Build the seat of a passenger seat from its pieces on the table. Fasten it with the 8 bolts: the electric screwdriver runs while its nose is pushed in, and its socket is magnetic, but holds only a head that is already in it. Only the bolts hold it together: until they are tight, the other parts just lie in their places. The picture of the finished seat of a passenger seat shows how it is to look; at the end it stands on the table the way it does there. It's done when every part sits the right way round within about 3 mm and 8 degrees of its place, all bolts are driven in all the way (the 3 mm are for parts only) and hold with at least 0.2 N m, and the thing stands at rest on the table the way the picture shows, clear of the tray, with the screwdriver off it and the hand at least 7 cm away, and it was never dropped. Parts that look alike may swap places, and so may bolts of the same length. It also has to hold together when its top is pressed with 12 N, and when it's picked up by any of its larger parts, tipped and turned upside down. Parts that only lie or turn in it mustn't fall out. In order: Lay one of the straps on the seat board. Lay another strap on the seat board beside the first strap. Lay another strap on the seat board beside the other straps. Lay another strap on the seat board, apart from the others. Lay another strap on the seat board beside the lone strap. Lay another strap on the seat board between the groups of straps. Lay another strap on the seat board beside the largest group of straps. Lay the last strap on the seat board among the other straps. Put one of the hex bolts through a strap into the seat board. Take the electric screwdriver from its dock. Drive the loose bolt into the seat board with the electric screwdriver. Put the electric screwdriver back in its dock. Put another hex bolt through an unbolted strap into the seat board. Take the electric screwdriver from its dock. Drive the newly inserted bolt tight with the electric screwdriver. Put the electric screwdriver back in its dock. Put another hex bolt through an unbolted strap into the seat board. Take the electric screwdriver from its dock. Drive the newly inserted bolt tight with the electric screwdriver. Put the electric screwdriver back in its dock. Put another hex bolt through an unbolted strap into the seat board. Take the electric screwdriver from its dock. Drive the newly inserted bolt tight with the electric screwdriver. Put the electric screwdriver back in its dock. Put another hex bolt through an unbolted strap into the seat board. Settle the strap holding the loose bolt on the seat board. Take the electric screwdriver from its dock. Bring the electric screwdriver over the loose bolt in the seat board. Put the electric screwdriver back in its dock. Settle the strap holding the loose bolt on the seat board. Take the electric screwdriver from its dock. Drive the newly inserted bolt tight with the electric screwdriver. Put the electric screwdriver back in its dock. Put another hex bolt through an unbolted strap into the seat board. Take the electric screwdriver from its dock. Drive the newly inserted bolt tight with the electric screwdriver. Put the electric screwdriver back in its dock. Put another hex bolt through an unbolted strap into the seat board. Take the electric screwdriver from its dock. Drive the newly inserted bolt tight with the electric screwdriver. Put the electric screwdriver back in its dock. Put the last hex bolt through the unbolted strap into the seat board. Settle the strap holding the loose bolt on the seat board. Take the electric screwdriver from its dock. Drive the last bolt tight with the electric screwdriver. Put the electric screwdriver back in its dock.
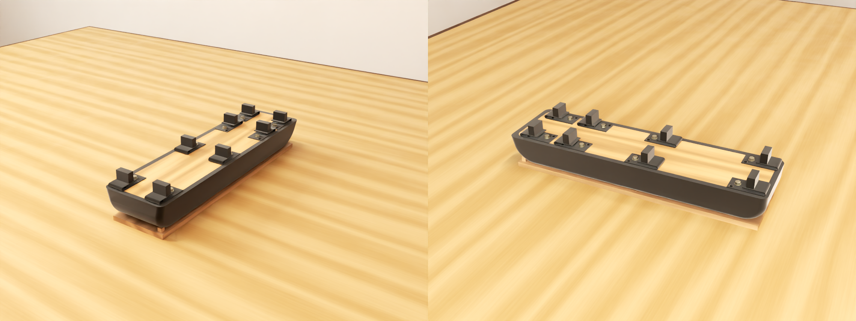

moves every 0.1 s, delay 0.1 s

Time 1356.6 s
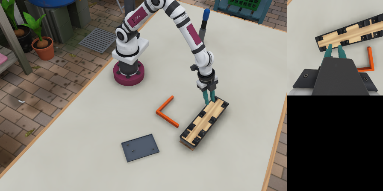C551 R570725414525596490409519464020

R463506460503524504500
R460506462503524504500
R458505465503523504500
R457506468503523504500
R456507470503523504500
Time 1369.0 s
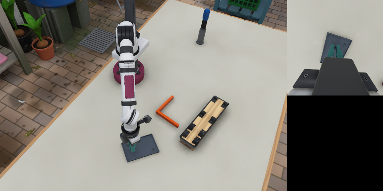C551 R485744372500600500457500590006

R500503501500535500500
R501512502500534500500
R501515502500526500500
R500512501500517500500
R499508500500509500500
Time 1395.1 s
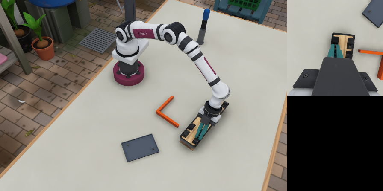C551 R557740382478594475424499565005

R499501498
hold
R500501499
hold
R501500500
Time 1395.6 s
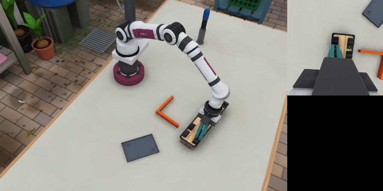C551 R557740382478594475424499565005

hold
R502501500
hold
R501501500
hold
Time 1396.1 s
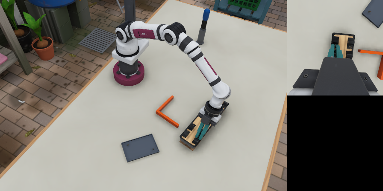C551 R557739382477594475424499565005

R500501500
R499501500
hold
hold
hold
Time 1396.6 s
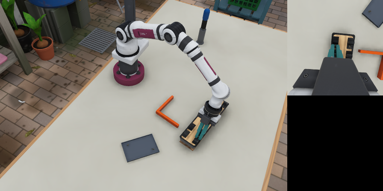C551 R557740382478594475424499565005

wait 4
R500501500500500500509
R499500500
hold
hold
R500500500500500500509
hold
hold
hold
R500500500500500500515
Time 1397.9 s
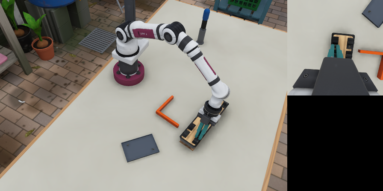C551 R557739382478594475424500565006

R500500500500500500505
R500500500500500500497
hold
hold
R500500500500500500497
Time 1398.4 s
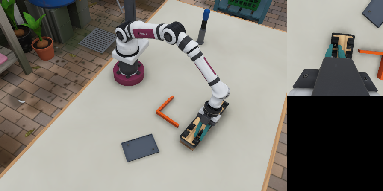C551 R557740382478594475424500565017

hold
R500498500
R500497501500500500497
R501493501
R502490501500500500509
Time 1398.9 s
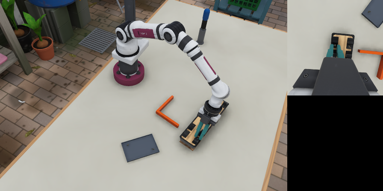C551 R557739382478594475424500565011

R501491501
R500494501
R500496500
hold
R500500500
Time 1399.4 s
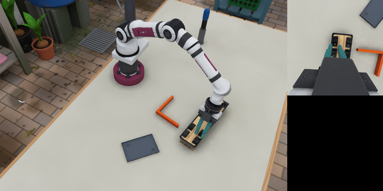C551 R558735382478594475424500565020

hold
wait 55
R500498501500500500535
R501494505
R502489513500498500500
R503486527500492499500
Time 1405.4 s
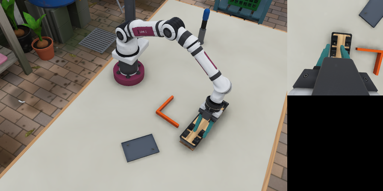C551 R558732385478594475423500564050

R504485537501486499500
R503487542502481499500
R503489544502477498500
R504491547502474498500
R504493549502471498500
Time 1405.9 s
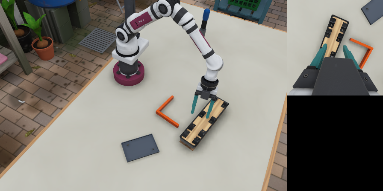C551 R560725408493595470405503531055

R505493551502470497500
R506491551501469497500
R507490552501469498500
R507491552501468498500
R507493551501468497500
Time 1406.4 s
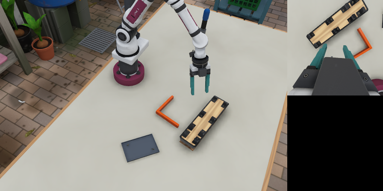C551 R564720438517595473406508467055

R507495551501468497500
R505496552500468497500
R504496553500468496500
R505496553500468496500
R505496552500468496500
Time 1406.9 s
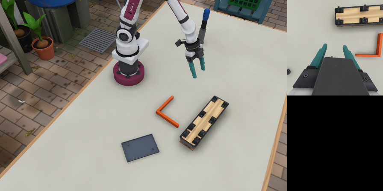C551 R567718463535592485436511424055

R505496552500469495500
R505496550499471495500
R506496545499474496500
R506495541500477496500
R506495538500479496500
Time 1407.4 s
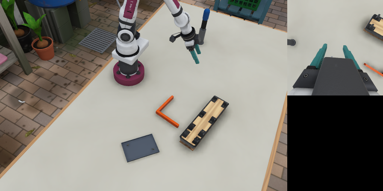C551 R570716487546589503483512402055

R506495536500480495500
R507495537501480495500
R508495539500479495500
R509495543500477494500
R509496547500476494500
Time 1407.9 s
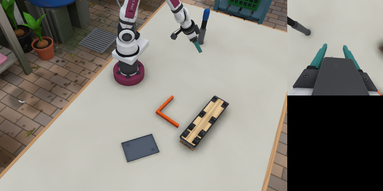C551 R574715508549585519522510403055

R510496550500475493500
R510497552500474492500
R511498552501475492500
R511498552501478493500
R512498551501481493500
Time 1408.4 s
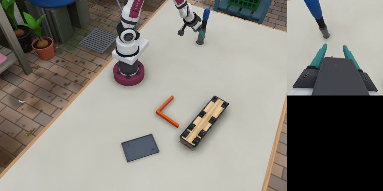C551 R580714538546579541565502424055

R513500550502485494500
R517505547502491497500
R520510541501496499500
R519510529
R516508518
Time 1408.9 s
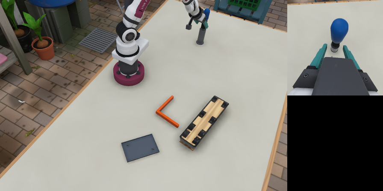C551 R589718558544577546573500432055

R511505510
R507502506501500499500
hold
R502500501500500499460
R501500500500500500460
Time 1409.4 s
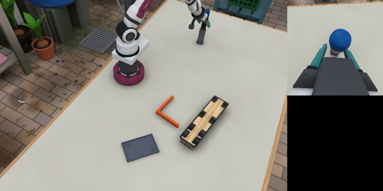C551 R592720561544576547573499432054

R500500500500500500460
R500499500500500500460
R500499500500500500466
R499500501
hold
hold
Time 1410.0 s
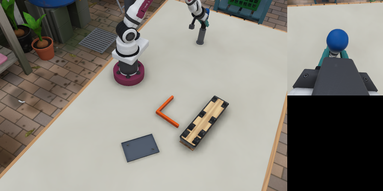C551 R592720560545576547573499432029

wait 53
R499499501
R500492501
R500483501
R500474499
R501467499
R500464500501500500500
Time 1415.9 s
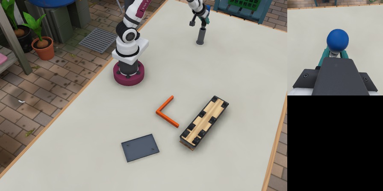C551 R592711560544576547573499432029

R500462499
R500462492500500500500
R499467483500501500500
R497478468500504501500
R495490454498508502500
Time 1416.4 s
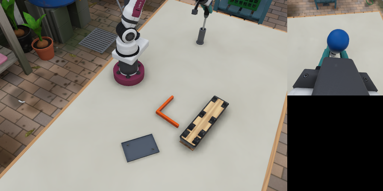C551 R591693555545576547572500431029

R495496450498514502500
R496499450498518503500
R497500449498520504500
R497500448498522504500
R497501448498523503500
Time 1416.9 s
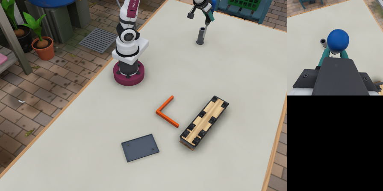C551 R588691525553580529545502411029

R497501448499524503500
R496500448499524503500
R495500448498524503500
R494500448498524503500
R493500448499524502500
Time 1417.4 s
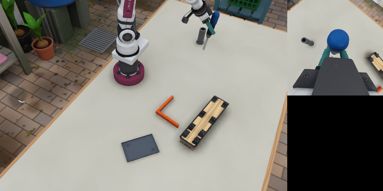C551 R586691500556583506507503400029

R493500449499524502500
R493500449498524502500
R492499449498525502500
R491500449499525501500
R490499450498524501500
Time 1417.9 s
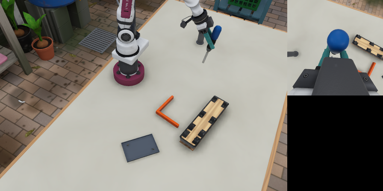C551 R581692472550585481463502407028

R488498450498525501500
R488498451498525501500
R488500452498524501500
R487501452498525500500
R503500513500494500500
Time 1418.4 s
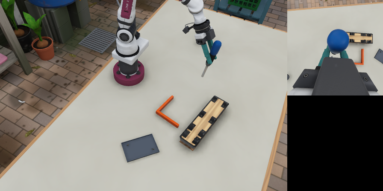C551 R574692446535585460426499433029

hold
hold
R500500500
hold
hold
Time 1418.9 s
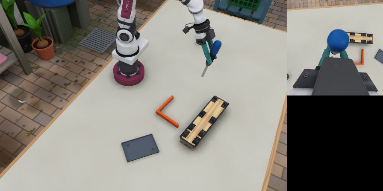C551 R576692451539585464433499426029

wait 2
R499498499500501500500
R498498494500503500500
R498498488500505500500
R497498487499506500500
R496498482499509500500
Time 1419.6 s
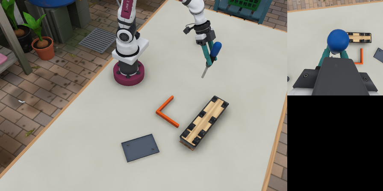C551 R575691447536585462428499430029

R493499468498515500500
R489499456498522500500
R486499452498525499500
R485501452497525499500
R485503452496525500500
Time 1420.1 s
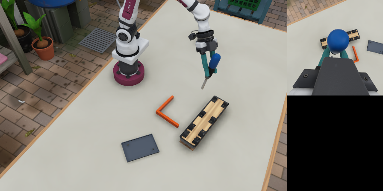C551 R569692425519584449407499463029

R485503452496525500500
R486502451496525499500
R487502450495525499500
R486502451495525500500
R486503453495524500500
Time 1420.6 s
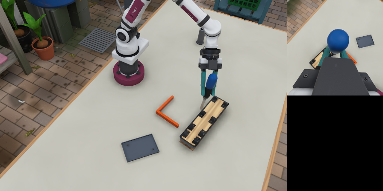C551 R560694399493581442400498509029

R487507455495522500500
R489510459495519500500
R492511467496514499500
R495510477497509499500
R498509488498505500500
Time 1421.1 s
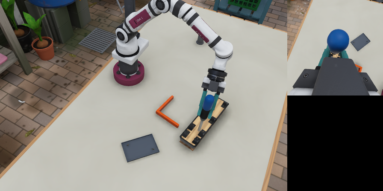C551 R555700379474577442409500541029

R500506495
R500503499
hold
hold
hold
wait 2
